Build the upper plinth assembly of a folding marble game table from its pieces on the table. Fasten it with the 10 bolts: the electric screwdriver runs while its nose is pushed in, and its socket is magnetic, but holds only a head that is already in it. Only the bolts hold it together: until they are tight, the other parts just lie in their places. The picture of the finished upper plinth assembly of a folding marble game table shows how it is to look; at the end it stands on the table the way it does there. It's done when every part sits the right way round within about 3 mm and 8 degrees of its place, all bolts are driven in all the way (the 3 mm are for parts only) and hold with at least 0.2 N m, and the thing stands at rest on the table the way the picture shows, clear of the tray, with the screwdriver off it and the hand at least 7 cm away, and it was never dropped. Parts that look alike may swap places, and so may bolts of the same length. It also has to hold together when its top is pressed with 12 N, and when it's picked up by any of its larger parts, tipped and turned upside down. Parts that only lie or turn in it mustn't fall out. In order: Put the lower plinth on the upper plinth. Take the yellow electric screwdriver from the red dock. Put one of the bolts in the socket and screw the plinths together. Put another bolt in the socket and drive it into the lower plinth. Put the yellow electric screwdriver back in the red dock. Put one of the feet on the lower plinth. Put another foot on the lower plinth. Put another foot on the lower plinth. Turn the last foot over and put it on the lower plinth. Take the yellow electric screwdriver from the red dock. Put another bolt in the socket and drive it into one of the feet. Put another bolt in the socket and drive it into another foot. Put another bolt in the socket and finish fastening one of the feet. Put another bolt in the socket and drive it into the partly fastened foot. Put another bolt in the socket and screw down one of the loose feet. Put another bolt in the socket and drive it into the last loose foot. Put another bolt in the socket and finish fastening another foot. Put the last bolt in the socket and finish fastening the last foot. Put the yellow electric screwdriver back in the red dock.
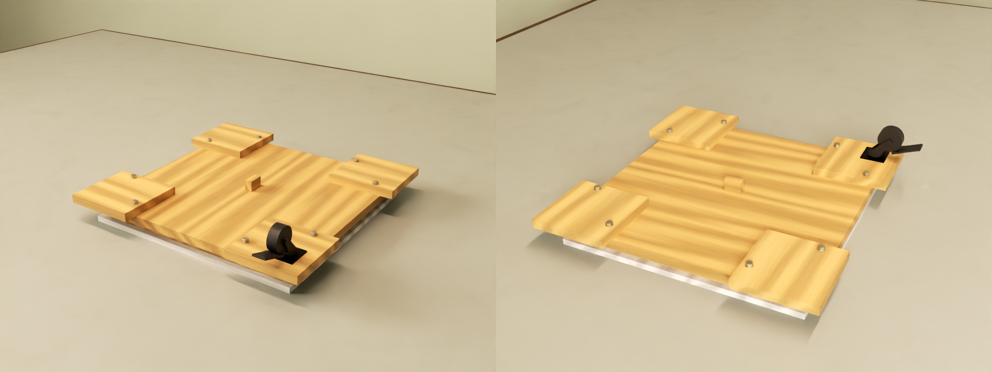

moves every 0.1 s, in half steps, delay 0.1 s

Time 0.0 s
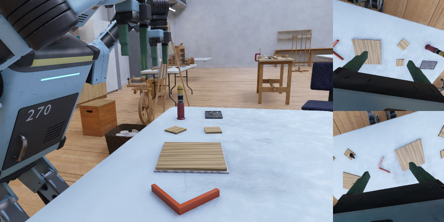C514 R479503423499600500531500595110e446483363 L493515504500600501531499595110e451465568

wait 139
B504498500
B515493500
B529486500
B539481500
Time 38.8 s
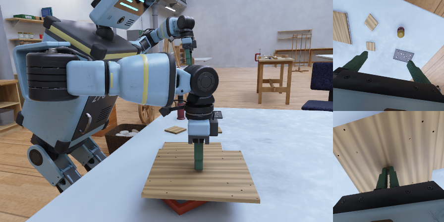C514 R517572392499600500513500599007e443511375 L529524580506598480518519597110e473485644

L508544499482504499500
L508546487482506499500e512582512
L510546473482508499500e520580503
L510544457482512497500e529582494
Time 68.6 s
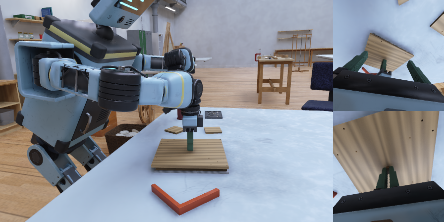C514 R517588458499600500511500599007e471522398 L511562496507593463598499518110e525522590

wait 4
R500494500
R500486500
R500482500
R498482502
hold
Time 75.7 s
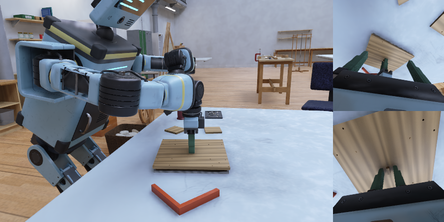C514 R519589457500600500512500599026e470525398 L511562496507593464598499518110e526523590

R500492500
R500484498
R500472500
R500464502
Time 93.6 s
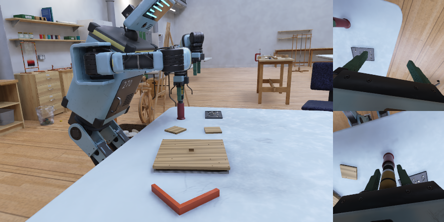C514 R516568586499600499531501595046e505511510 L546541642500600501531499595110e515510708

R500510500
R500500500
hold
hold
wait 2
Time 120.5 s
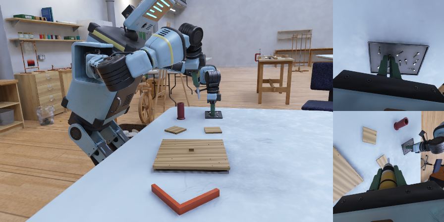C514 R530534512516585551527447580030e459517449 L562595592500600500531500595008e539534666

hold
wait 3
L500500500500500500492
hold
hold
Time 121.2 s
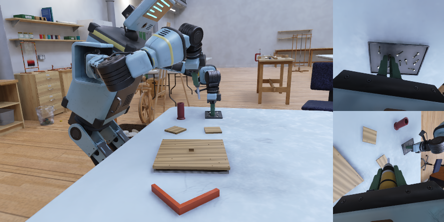C514 R530534512516585551527447580030e459517449 L562595592500600500531500595007e539534666

hold
hold
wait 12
L500496500
L500488500
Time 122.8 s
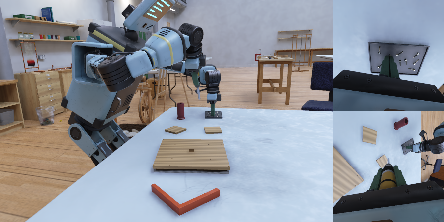C514 R530534512516585551527447580030e459517449 L562595592500600500531500595001e539534666

L499478496498496502500
L494468487495490503500
L488460472489478507500
L479454449482462510500
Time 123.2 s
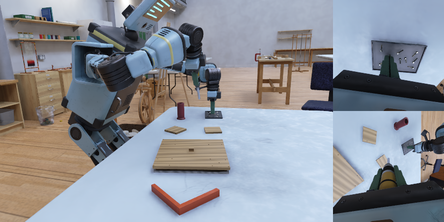C514 R530534512516585551527447580030e459517449 L561591591499600498527502596001e539533666

L470456427475448517500
L463464408470436524500e502514474
L460468399467428530500
L460466395467426536500
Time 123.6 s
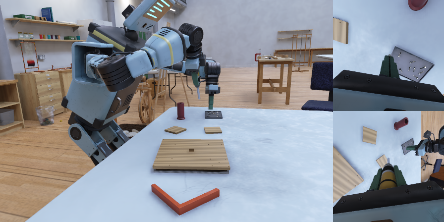C514 R530534512516585551527447580030e459517449 L555582576492598480490519598001e540534662

L460468397468428542500
L462468398471430546500e495534467
L464468396473434551500
L462464398474440553500
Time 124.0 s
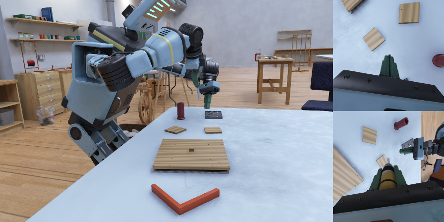C514 R530535512516585551527447580030e459517449 L547575554483586452435527571001e539541654

L465464408477448551500
L472470425482460542500
L480478445488472531500e494514473
L487484466493484517500
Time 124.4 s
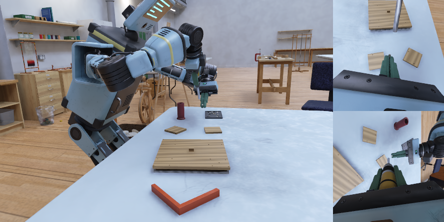C514 R530534512516585551527447580030e459517449 L539567534477569431408507537001e536548645

L494488483497492508500
L499494494
hold
hold
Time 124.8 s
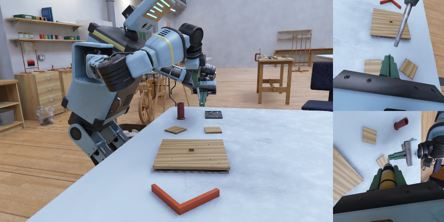C514 R530534512516585551527447580030e459517449 L538565529477564427405500530001e536549643

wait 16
R502504502
R509516507
R514526512
R512522512
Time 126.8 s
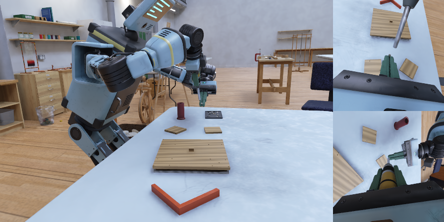C514 R531536513516585551527447580030e460518450 L538565529477564427405500530001e536549643

R507512507
R502504502
R500500500
hold
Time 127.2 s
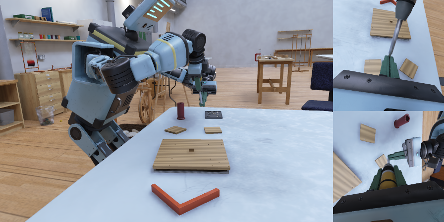C514 R533539514516585551527447580030e462519451 L538565529477564427405500530001e536549643

hold
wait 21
R502502502
R501508504
R501510506
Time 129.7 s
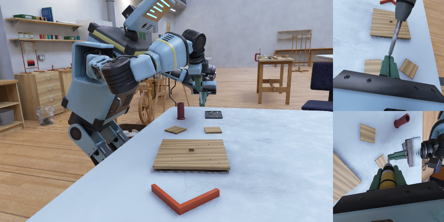C514 R533540515516585551527447580030e462519451 L538565529477564427405500530001e536549643

R501510506
R501510506
R501510506
hold
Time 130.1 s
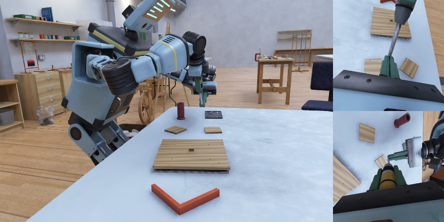C514 R534542515516585551527447580030e462520451 L538566529478565428405500530001e536549643

R501506506
R501508506
hold
R499508504
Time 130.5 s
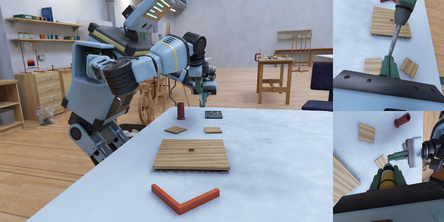C514 R534542516516585551527447580030e462520451 L538566530478565428405500530001e536549643

R499508506 L497490495
R501508506
R501508506
hold
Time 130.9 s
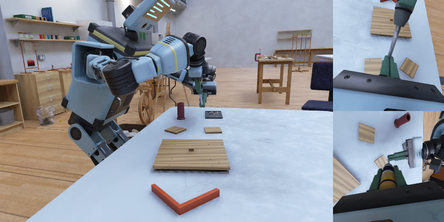C514 R534542516516585551527447580030e462521451 L538566530478566428405500530001e536549643

R501508506
hold
R499508504
hold
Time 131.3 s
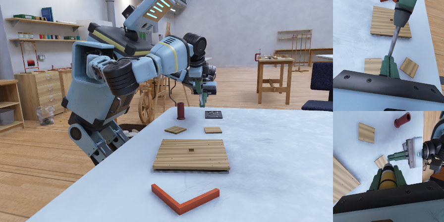C514 R534543516516585551527447580030e463521451 L538566530478566428405500530002e536548643

hold
Re516558518
hold
R502504502
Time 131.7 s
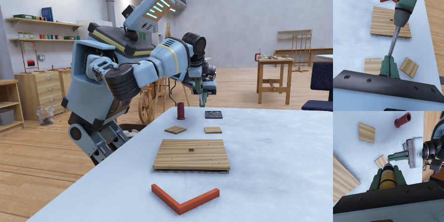C514 R534543516516585550527447581030e463525452 L538566530477566428405500530001e536548643

R500496500502500500500 L497490493496500499510
R498496502 L497492493
hold
hold
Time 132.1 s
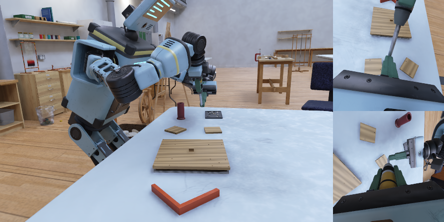C514 R533542515516585549527448581030e464527453 L538565529478565428405500530000e536548643

hold
hold
hold
hold
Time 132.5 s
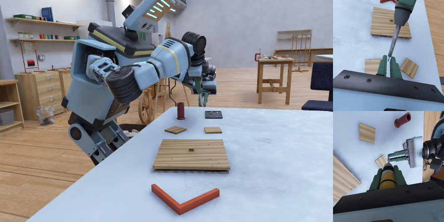C514 R534542516516585550527447580030e464527453 L538565529478565427405501530010e536548643

hold
R498496498
R495490493 L502500502
R486488484496500501500 L503496507
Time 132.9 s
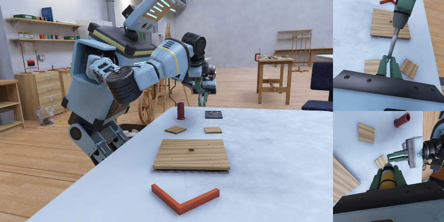C514 R534542516516585551527447580030e464528453 L538565529477564427405501530010e536548643

R475490474491498505500 L506492515500502498500
R459494460485498508500 L512492530503506494500
R447502448477500509500 L518496543508510487503
R432510438470500510500 L526504560513516478500
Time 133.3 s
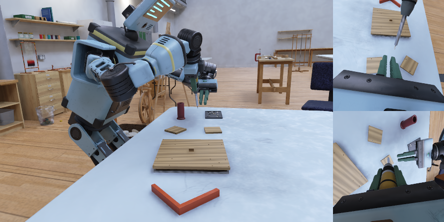C514 R527541509513589544528455585030e460525451 L540563533477566429406503533010e537547645

R421518430466500511500 L532512575516524470497
R417522428464500513500 L538522588521532467500
R419524428464500513500 L543530595525538463500
R428528435468500512500 L547534598527542464500e507464539
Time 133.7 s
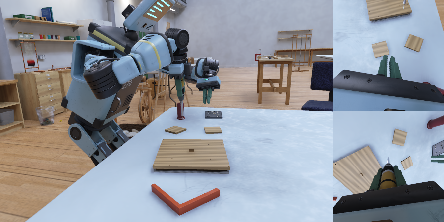C514 R510545494505598520531480593030e449522446 L547567550481580443416518552009e538542654

R439532447474500510500 L545536595529542466500
R455536461481500507500 L545534597529544468500
R471536474487500504500 L542532599531546470500
R488528488 L544528599532548474500
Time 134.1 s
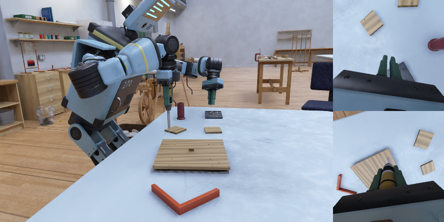C514 R499552484499600502531498595030e438520443 L556574571488593466443522579009e539536662

R495520495 L546528600532548476500e500472528
R498510498 L543532593529546482500
L537534582526540486500
L527536563522530489500
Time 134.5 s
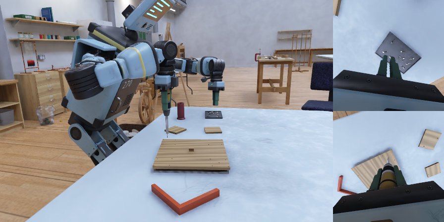C514 R497556483499600501532499595030e435521442 L566581592496599490477509597009e539531668

L520534543515522492500
L511528524509512495500
L503522510504504499500
L500512502
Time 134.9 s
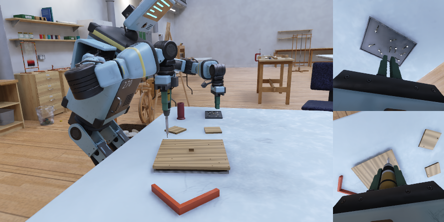C514 R498556483499600501532499595030e435521442 L570587600500600500491500600009e538532671

L500504500
hold
L500500500
hold
R500500500
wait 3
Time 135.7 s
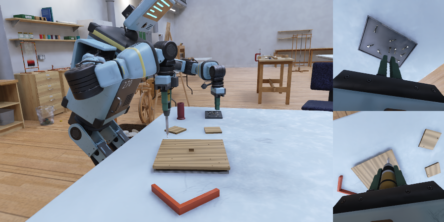C514 R498556483499600501532499595030e435522442 L570589600500600500491500600009e538532671

hold
hold
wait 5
R502506500
R506516499
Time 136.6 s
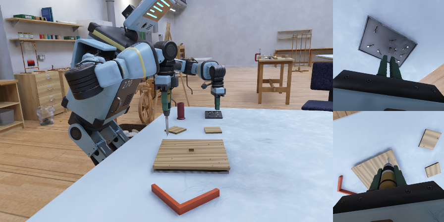C514 R498556483499600501532499595030e435522442 L570589600500600500491500600009e538532671

R506518499
R506512499
R502506500
hold
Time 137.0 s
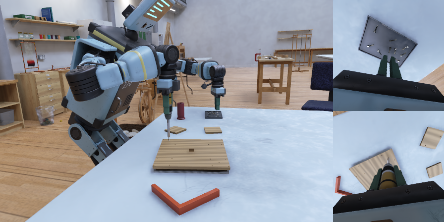C514 R499559482499600501532499595030e436523443 L570589600500600500491500600009e538532671

R500498500
Re502492498
Le502496500
hold
